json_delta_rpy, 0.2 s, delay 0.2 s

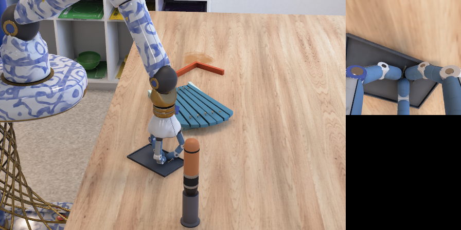R 499 -197 3, 1 0 -100, 70 -71 0, 8, tips 0 -12 133, 11 6 132, -11 6 133. Base. Camera 632 -1567 903, -7 87 -48, 100 8 0

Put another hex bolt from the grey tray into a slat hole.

{"arm": {"position": {"x": 0.3, "y": 0.0, "z": -0.4}, "grip": 0.03, "thumb": {"thumb_x": 0.0, "thumb_y": 3.8, "thumb_z": -0.3}, "index": {"index_x": -2.6, "index_y": -1.0, "index_z": 0.0}, "middle": {"middle_x": 2.8, "middle_y": -1.6, "middle_z": -0.2}}}
